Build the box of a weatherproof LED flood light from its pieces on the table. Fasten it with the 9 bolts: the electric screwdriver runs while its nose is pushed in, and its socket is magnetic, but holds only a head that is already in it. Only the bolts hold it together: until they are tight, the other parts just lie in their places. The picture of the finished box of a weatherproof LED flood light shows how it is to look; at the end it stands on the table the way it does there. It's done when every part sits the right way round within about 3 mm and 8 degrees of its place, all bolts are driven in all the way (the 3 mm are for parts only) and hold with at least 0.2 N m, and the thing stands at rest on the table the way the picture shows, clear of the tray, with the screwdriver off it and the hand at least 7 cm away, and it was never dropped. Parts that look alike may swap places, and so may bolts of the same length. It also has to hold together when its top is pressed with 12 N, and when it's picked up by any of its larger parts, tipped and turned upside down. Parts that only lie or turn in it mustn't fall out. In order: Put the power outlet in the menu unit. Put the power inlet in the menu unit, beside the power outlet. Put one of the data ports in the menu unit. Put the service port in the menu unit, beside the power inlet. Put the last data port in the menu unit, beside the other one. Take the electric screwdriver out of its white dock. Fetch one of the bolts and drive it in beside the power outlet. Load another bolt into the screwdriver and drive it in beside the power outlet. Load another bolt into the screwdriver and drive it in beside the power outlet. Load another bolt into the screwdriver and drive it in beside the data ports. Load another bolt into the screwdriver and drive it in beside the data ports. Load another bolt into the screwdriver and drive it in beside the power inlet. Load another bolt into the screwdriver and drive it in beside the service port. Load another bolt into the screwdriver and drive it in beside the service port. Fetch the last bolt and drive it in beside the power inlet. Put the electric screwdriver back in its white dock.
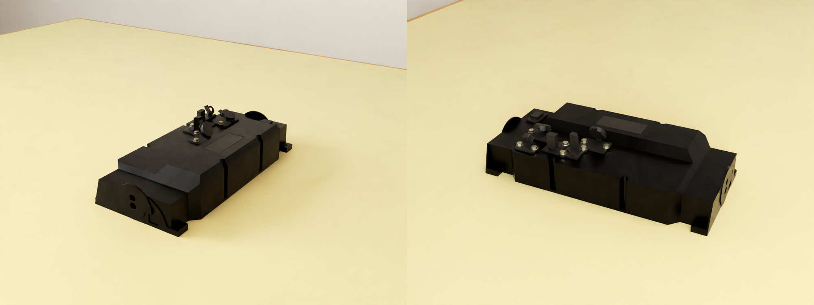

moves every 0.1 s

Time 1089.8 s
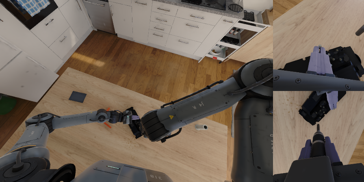C568 R519655252500600501507499600030e579554279 L507696270579561504505499400002e384624255 E510568

R501493497500495500500 L516491464501500493500
L517501462501500493500
L517507468500500493500
R500499500 L515509477500500495500
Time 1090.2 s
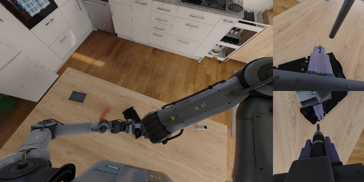C568 R520655252500600501505499600030e579553279 L514697255585553504505500400002e385630248 E510568

L512508487500500497500
L509506494
L505503497
hold
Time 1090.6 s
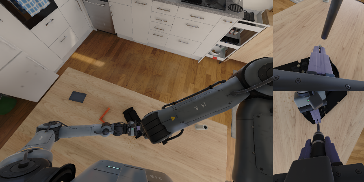C568 R520655252500600501505499600030e579553279 L518699252586551504505500400002e389633246 E510568

hold
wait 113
L500499500
L500492500
L500482500500501499500
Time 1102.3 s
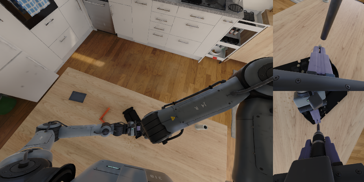C568 R520655252500600501505499600030e579553279 L517697252586551504505499400002e388633246 E510568

L499478499499502499500
L499485499
L500493500
hold
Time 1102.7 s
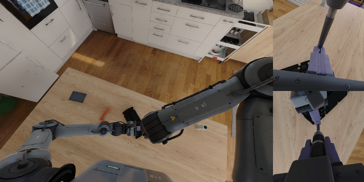C568 R519654252500600501505499600030e579553278 L517691252586551502503499400002e386631247 E510568

hold
hold
L500499500
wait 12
R499500500
R499499500
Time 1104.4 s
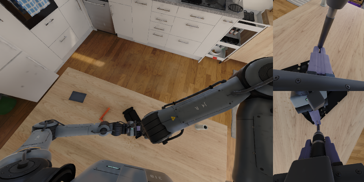C568 R519654252500600501505499600030e579553279 L517691252586551502503499400002e386631247 E510568

R499499501500503500500
R499500501500506501500
R499500500500507501500
hold
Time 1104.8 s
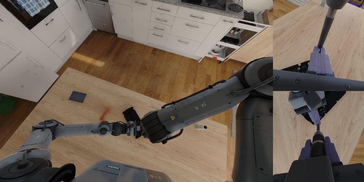C568 R519654252500600500512500599030e579553279 L517691252586551502503499400002e386630247 E510568

R500500500501496501500
R500500500501490501500
R500500500500487500500
R499500501500489500500
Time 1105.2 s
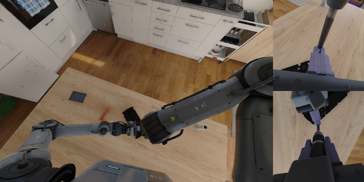C568 R519654252500600501500499600030e579553279 L517691252586551502503499400002e386630247 E510568

R499501501500497501500
R500501501500503501500
R500501500501504501500
R499501500501503500500
